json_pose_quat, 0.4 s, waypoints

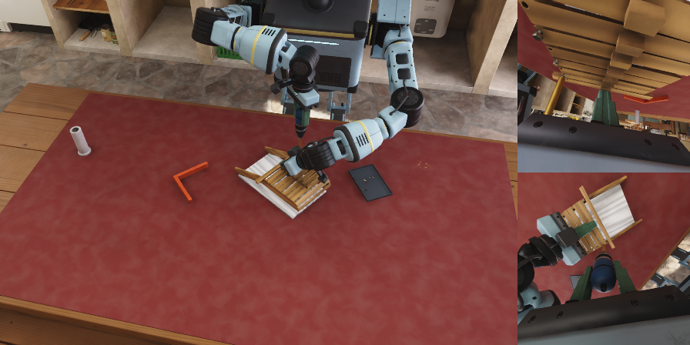R 445 7 264, 0 0 -100, -77 -64 0, 36. L 507 -34 111, -41 -59 -70, 83 -56 -1, 0. Base. Camera 1561 153 1241, -65 -17 -74, -22 97 -3
{"right": {"position": [0.445, 0.007, 0.264], "rotation": [0.000, 0.905, -0.426, 0.002], "gripper": 0.036}, "left": {"position": [0.507, -0.034, 0.111], "rotation": [0.179, 0.813, 0.433, -0.346], "gripper": 0.000}, "base": [0.000, 0.000, 0.000]}

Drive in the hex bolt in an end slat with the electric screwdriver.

{"right": {"position": [0.446, 0.007, 0.260], "rotation": [0.000, 0.905, -0.426, 0.000], "gripper": 0.026}, "left": {"position": [0.507, -0.034, 0.103], "rotation": [0.178, 0.813, 0.433, -0.346]}}
